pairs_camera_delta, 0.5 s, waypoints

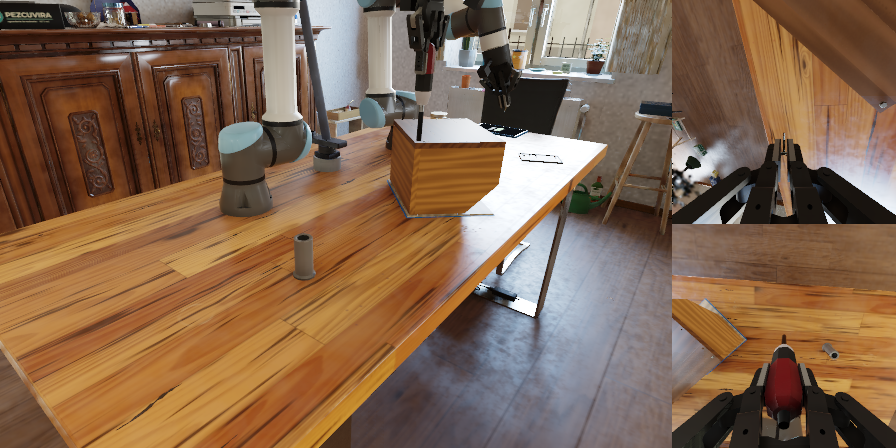R 169 -310 812, 0 90 43, -59 34 -73, 30. L 503 -375 1291, 29 91 31, -63 -6 77, 6. Camera 489, 1 -90 -43

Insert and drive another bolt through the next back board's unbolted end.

R: position x=+0 y=-1 z=+0 rotation rx=+0.1 ry=+0.0 rz=-0.1 grip=-10 | L: position x=-128 y=+57 z=-120 rotation rx=+13.4 ry=+12.7 rz=-3.9 grip=-6
